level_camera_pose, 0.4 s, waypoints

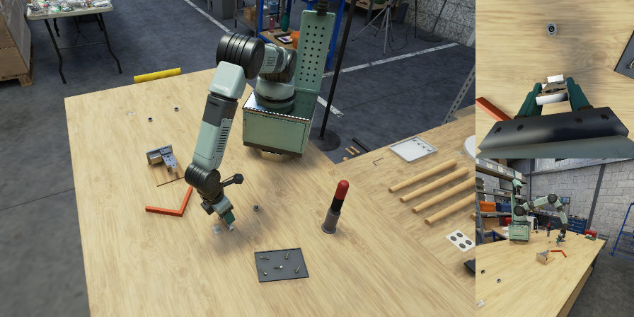R -33 783 617, 25 95 19, 61 0 -79, 48. Camera 841, 1 66 75, 100 -1 0
R492696404525595519561500421048

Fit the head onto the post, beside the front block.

R493695405501600500561500421048
